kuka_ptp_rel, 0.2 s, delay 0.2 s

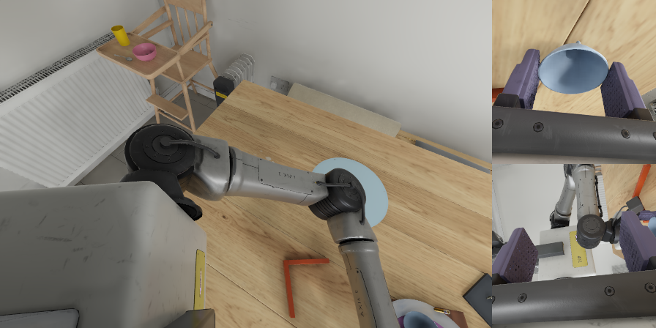R joints 49 38 -26 73 135 -95 17, 561 -259 260, -23 97 -8, 6 -6 -100, 88. L joints 67 0 -88 99 -107 91 -100, 354 -127 53, -12 -4 -99, -29 -96 8, 66. Torso joints 501. Base. Camera 165 66 634, 4 49 -87, 100 -8 0

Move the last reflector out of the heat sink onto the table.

R: PTP_REL {A1 -0.06, A2 0.03, A3 0.01, A4 0.07, A5 0.02, A6 0.03, A7 0.02}
L: PTP_REL {A1 -0.26, A2 0.01, A3 -0.30, A4 -0.28, A5 -0.29, A6 -0.34, A7 -0.19}
L: GRIP(56.5)
